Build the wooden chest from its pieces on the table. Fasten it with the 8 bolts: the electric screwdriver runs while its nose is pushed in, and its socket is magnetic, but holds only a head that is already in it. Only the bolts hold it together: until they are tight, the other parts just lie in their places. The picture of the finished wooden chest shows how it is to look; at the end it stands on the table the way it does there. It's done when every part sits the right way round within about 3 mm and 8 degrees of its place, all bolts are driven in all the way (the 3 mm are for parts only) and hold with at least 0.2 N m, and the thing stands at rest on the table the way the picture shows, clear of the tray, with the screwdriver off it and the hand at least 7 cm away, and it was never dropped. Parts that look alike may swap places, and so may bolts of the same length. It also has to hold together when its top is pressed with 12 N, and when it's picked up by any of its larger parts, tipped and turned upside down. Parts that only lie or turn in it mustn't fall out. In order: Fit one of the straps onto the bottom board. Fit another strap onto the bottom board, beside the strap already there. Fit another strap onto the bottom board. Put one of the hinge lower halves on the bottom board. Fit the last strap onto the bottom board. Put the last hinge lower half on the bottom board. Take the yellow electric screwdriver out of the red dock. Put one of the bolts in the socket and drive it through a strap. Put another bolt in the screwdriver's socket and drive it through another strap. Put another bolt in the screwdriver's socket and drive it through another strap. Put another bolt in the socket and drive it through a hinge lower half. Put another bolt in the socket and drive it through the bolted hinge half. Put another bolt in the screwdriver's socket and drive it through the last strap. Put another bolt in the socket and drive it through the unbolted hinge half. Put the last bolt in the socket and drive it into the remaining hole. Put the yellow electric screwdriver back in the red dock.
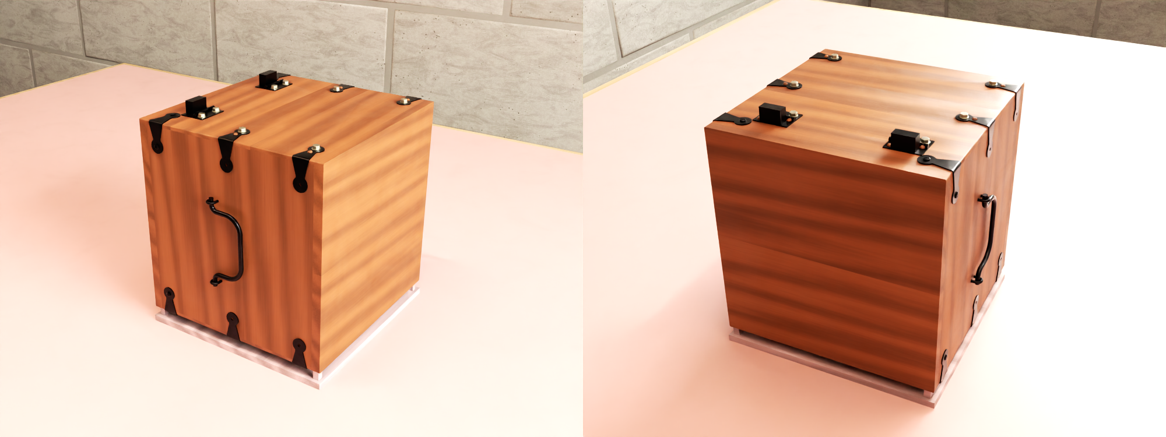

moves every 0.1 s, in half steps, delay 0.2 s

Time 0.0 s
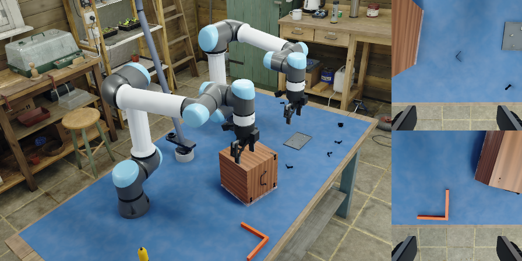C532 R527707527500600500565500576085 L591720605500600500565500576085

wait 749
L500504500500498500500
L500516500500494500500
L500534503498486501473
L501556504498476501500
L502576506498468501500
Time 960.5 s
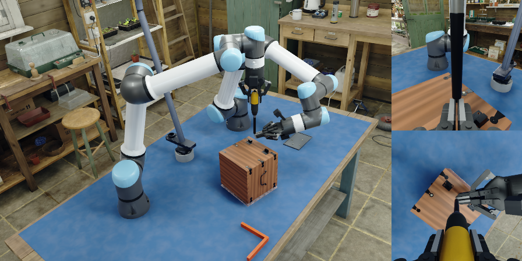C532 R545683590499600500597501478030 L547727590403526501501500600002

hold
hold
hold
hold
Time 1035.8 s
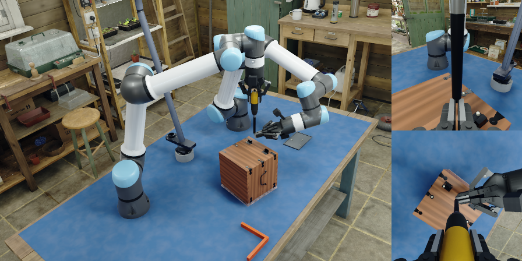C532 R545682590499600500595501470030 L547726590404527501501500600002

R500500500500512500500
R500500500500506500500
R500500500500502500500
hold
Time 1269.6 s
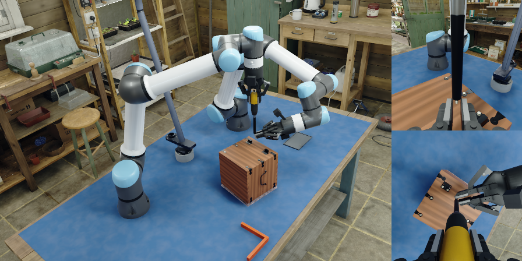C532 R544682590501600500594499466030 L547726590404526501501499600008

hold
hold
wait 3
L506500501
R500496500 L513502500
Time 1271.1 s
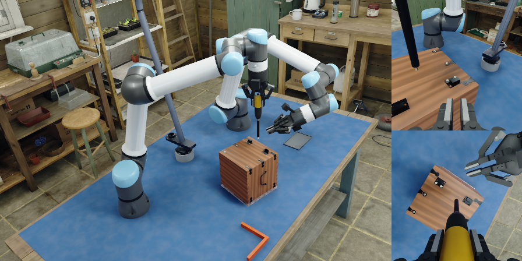C532 R549685584501600500594499466030 L565729602410544501497494600008

R521542469 L570526575511494461500
R512534483 L569530573511494461500
R504520492 L566534573509494463500
R499512498 L566540570508492461500
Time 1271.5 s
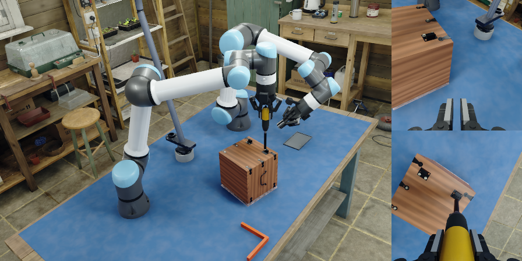C532 R554695575500600500594500466030 L580734618425566500489488599008

L564546567508492461500
L563552563508490461500
L560558562507490460500
L557564557505490461500
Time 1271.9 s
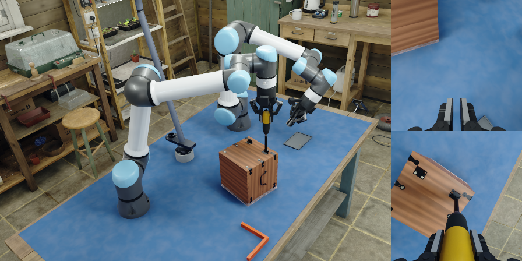C532 R554697574501600500594499466030 L594743633445584500479486597008

L553574553505490461500
L548580549505490461500
L543584543504488459500
L535588536502488463500
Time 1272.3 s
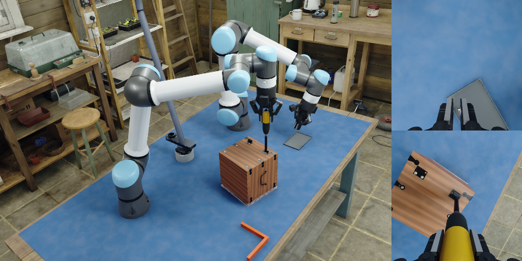C532 R554697575501600500594499466030 L607758645469595500468490594008

L528588529502490466500
L521578521501494472500
L513564513501496482500
L505550506500498490500
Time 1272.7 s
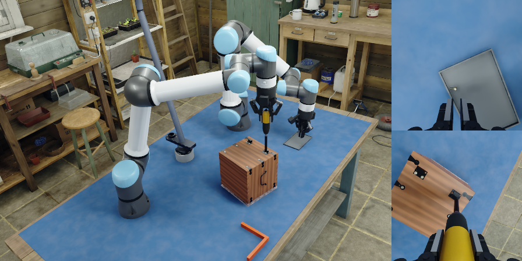C532 R554697575501600500594499466030 L614776653493600500459497591008

L501532502500498493500
L499516498
L497508500
hold
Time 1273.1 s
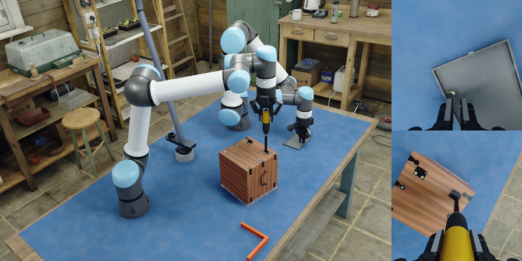C532 R554697575501600500594499466030 L615785654500600500457500590008

L500500500
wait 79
L498500497500502500500
L491502492500504500500
L490504490
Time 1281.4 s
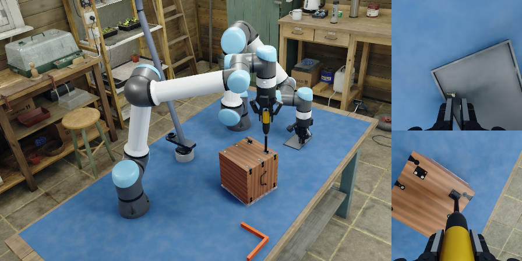C532 R554697575501600500594499466030 L615786654500600500457500590008

L495504494
L499504498
L500504500
L500504500
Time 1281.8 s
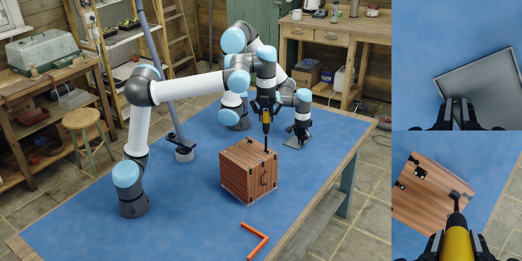C532 R554697575501600500594499466030 L613787652500600500459500591008

L500504500
hold
hold
L498502504500494500500
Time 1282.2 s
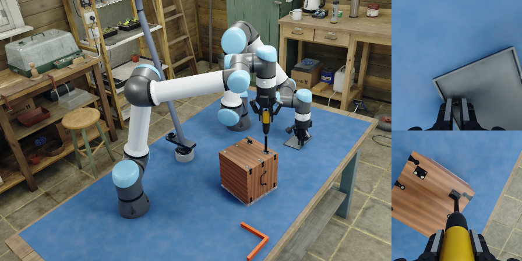C532 R554697575501600500594499466030 L614787652500600500459500591008

L496502508500480500500
L494502509501468502500
L493502508501464502500
L495502506500472500500
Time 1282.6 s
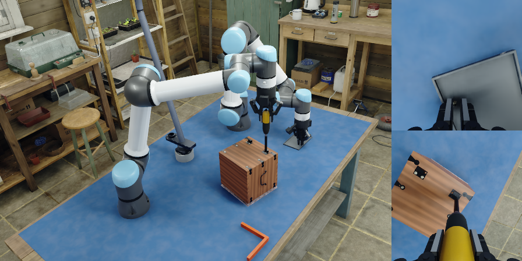C532 R554697575501600500594499466030 L613787653500600500450500587008

L493502508
L492502509
L490502510
L492500509
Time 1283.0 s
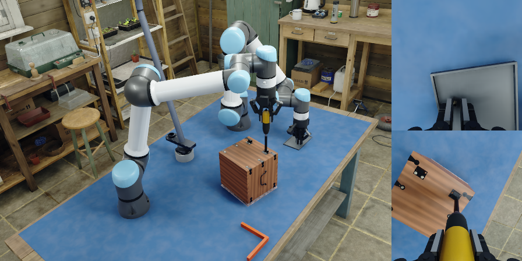C532 R554697575501600500594499466030 L612787655500600500437500578008

L492500509
L493502508
hold
hold
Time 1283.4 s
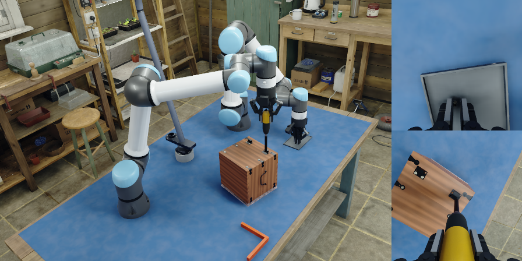C532 R554697575501600500594499466030 L610787657500600500437500578008

hold
hold
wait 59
L500500500
L500496500
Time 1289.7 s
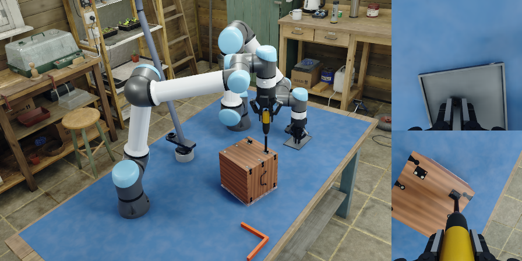C532 R554697575501600500594499466030 L610787657500600500437500578008

L502492499500506500500
L503490498500522500500
L503492498500540500500
L502496496500554500500
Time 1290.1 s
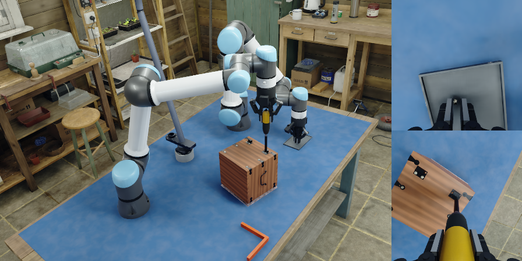C532 R554697575501600500594499466030 L610786657500600500440500580008

L504500495500564500500
L504500495500568500500
L504500495500568500500
L504500495500568500500
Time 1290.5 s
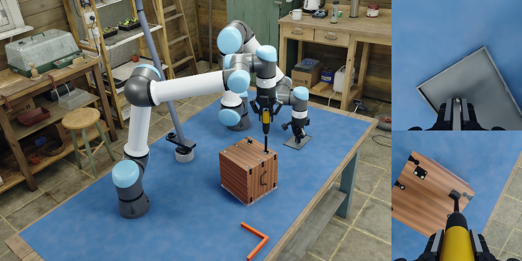C532 R554697575501600500594499466030 L611786656500600500479500598008

L504500495500566500500
L504500495500568500500
L504500495500568500500
L504500495500566500500
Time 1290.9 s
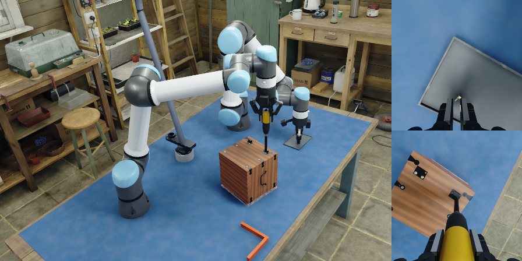C532 R554697575501600500594499466030 L611786655500600500530500596008

L504500495500562500500
L502500496500550500500
L502500499500534500500
L500500500
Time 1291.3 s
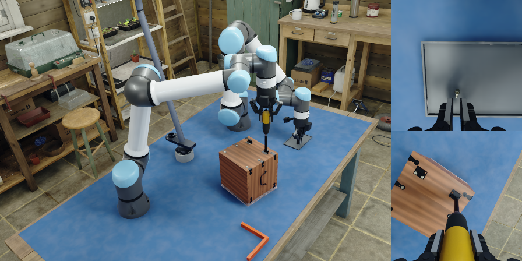C532 R554697575501600500594499466030 L612786654500600500570500571008

L500500500500504500500
hold
hold
hold
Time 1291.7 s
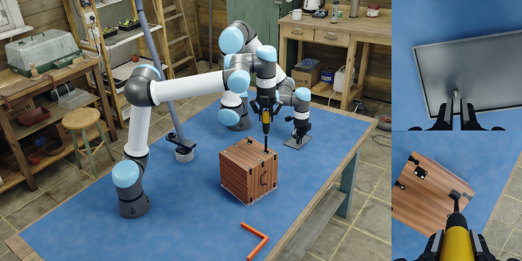C532 R554697575501600500594499466030 L612786654500600500578500563008

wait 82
L498504501
L497508500
L497510500
L500510500
L501508502
L500504500
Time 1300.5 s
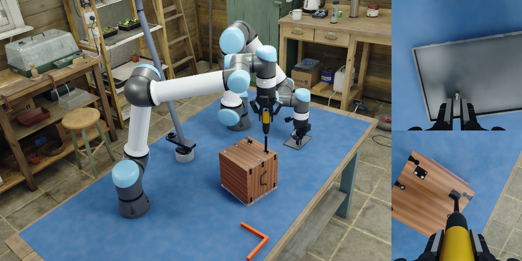C532 R554697575501600500594499466030 L612787654500600500578500563008

L500502500
L500502500
L500502500
hold
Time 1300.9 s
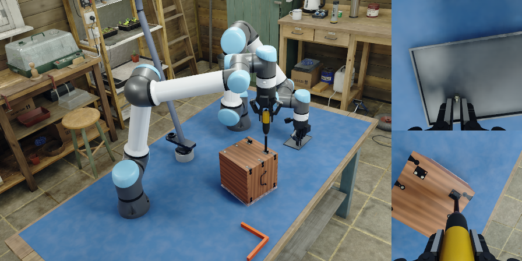C532 R554697575501600500594499466030 L612788654500600500578500563008

hold
hold
hold
hold
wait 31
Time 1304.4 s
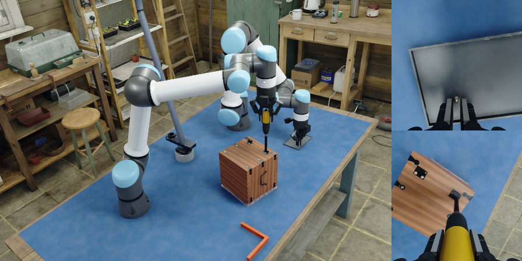C532 R554697575501600500594499466030 L612788654500600500578500563008

hold
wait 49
L500502500500500500495
hold
hold
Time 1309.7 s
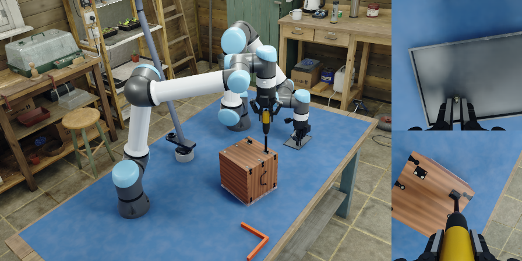C532 R554697575501600500594499466030 L612788654500600500578500563008

hold
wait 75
R500500500
hold
R500500500
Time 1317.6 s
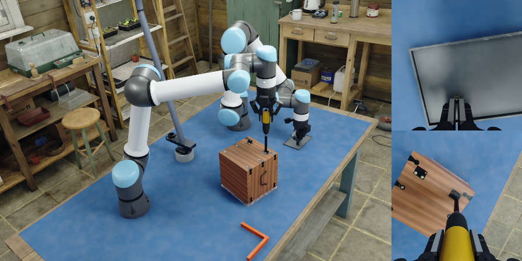C532 R554697575501600500594499466030 L612788654500600500578500563002

R500502500
hold
R501502502
hold
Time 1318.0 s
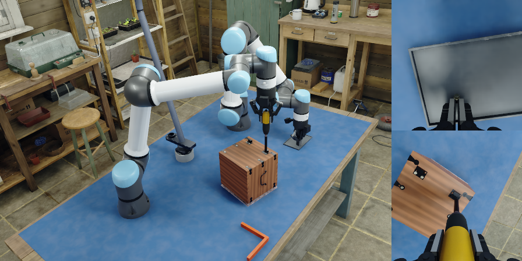C532 R554698575501600500594499466030 L612788654500600500578500563002

R500502500
hold
R500502500
hold
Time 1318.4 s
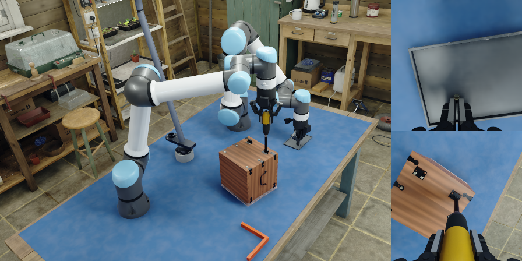C532 R554699575501600500594499466030 L612788654500600500578500563002

R500502500
hold
hold
hold
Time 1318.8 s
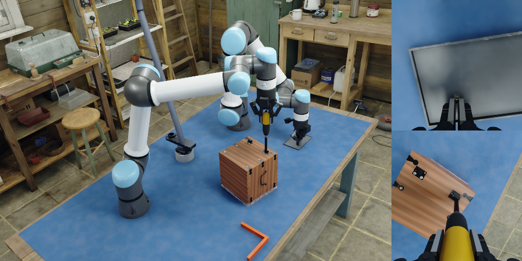C532 R554699575501600500594499466030 L612788654500600500578500563002

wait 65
R500500500
R502504499
R502510499
R500514500
hold
R500510500
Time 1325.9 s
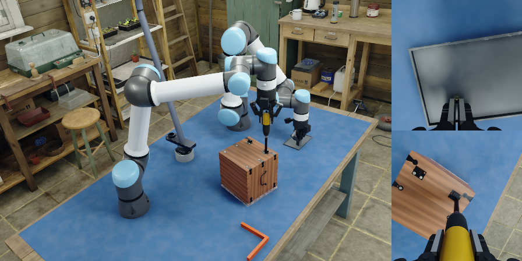C532 R555700575501600500594499466030 L612788654500600500578500563002

hold
R500510500
R500510500
R500512500
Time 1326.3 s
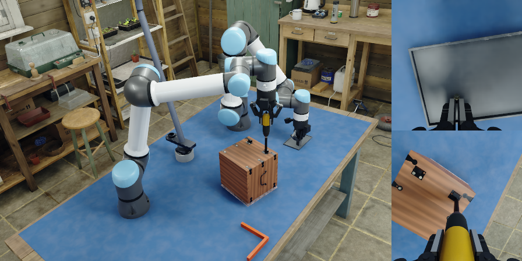C532 R554700575501600500594499466030 L612788654500600500578500563002

hold
hold
hold
R500512500
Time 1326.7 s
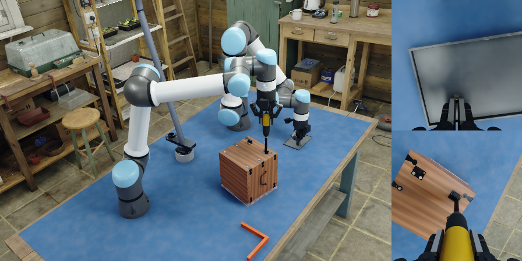C532 R554701575501600500594499466030 L612788654500600500578500563002

hold
hold
hold
R500512500
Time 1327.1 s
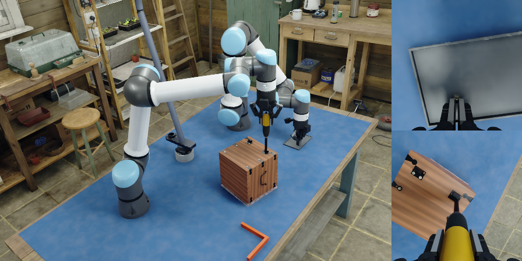C532 R554701575501600500594499466030 L612788654500600500578500563002

hold
hold
R502512499
hold
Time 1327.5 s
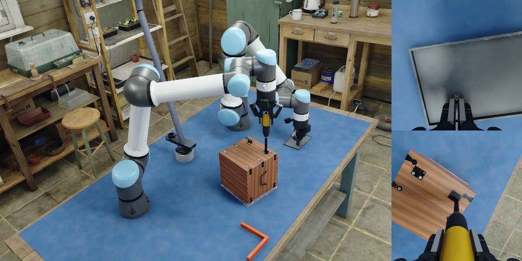C532 R554701575501600500594499466030 L612788654500600500578500563002

R500512500
hold
R500512500
hold
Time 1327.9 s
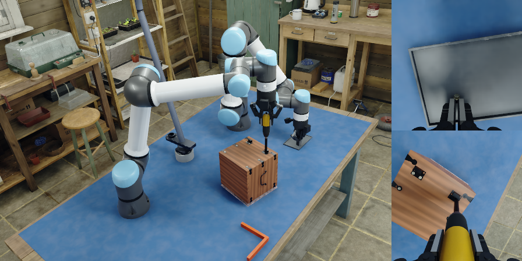C532 R554701575501600500594499466030 L612788654500600500578500563002

hold
R500512500
hold
R500514500
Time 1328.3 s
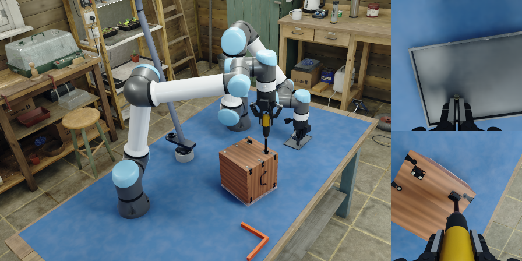C532 R554701575501600500594499466030 L612788654500600500578500563002

hold
R500512500
hold
hold
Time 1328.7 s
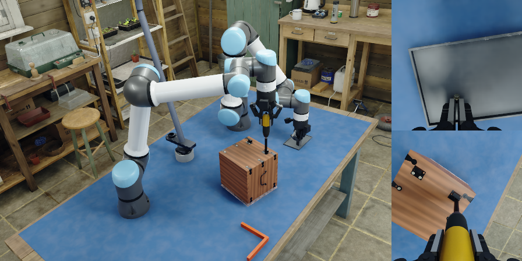C532 R554701575501600500594499466030 L612788654500600500578500563002

hold
hold
hold
hold
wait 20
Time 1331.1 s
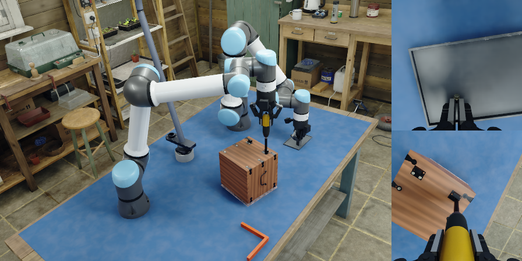C532 R554701575501600500594499466030 L612788654500600500578500563002

hold
hold
hold
hold
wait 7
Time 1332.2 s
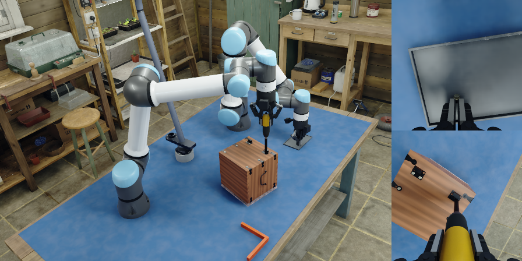C532 R554701575501600500594499466030 L612788654500600500578500563002

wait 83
R502508499 L500498500
R502500499 L500492500
R500492500 L500480500
R500484500 L500466500
R500470500 L502458499
R499452498 L500458500
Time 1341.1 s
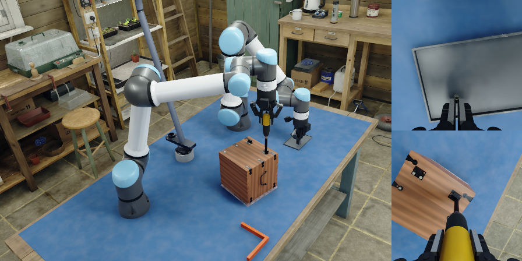C532 R555700574500600500594499466030 L612785654500600500578500563002

R500446500 L500466500
R502446499 L503476500
R500456500 L500486500
R500470500 L500496500
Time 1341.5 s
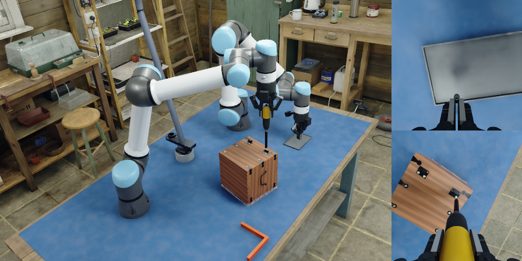C532 R555690574501600499594499466030 L612777654500600500578500563002

R501484502
hold
hold
hold
